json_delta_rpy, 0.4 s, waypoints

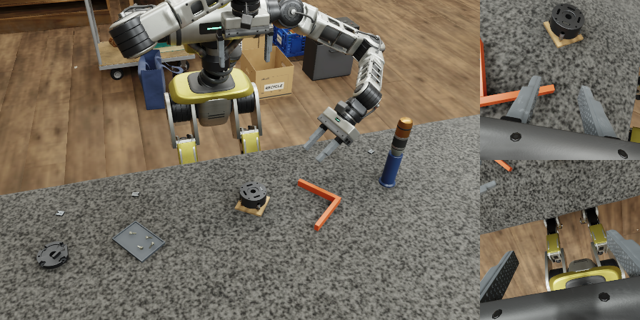R 278 29 350, 0 1 -100, 0 -100 -1, 110. L 406 200 111, 17 -73 -66, -96 -27 5, 47. Base. Camera 1242 -236 842, -74 20 -64, 25 97 1

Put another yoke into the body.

{"right": {"position": {"x": -0.1, "y": 0.1, "z": 0.1}}, "left": {"position": {"x": -28.9, "y": 99.6, "z": -6.8}, "rotation": {"roll": 22.0, "pitch": 6.1, "yaw": 3.6}}}
